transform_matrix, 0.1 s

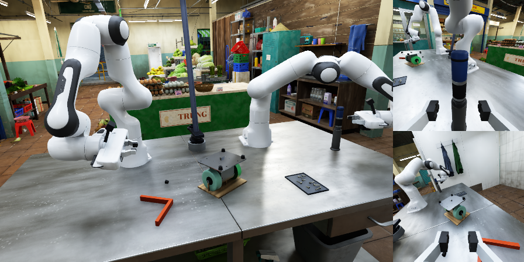R 438 -342 220, 20 98 -6, 94 -20 -27, 27. L 314 748 168, -49 -87 -2, -87 49 0, 56. Camera 1300 -318 541, -92 23 -31, 25 97 -5
right matrix: 0.276 0.941 0.197 0.438 0.000 -0.205 0.979 -0.342 0.961 -0.270 -0.056 0.220; gripper: 0.027
left matrix: -0.005 -0.872 -0.489 0.314 -0.017 0.489 -0.872 0.748 1.000 0.004 -0.017 0.168; gripper: 0.056

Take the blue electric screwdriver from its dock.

right matrix: 0.276 0.941 0.197 0.438 0.000 -0.205 0.979 -0.341 0.961 -0.270 -0.057 0.220
left matrix: 0.002 -0.871 -0.492 0.304 -0.012 0.492 -0.871 0.736 1.000 0.008 -0.009 0.167
